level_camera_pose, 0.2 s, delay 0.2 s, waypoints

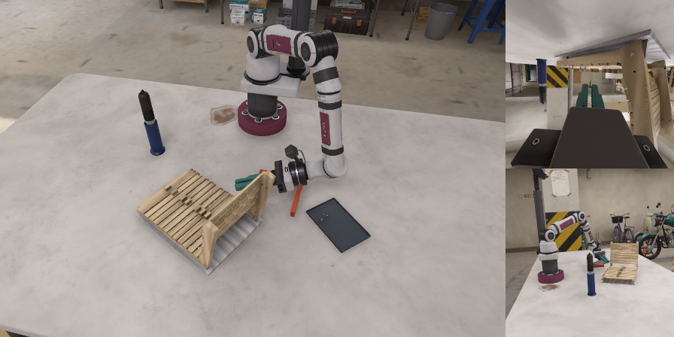R -38 683 630, -97 26 -2, 1 -4 -100, 6. Camera 765, 0 70 71, 100 1 0
R491671408403526498501496400006

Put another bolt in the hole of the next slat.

R487676408402517493507500400006
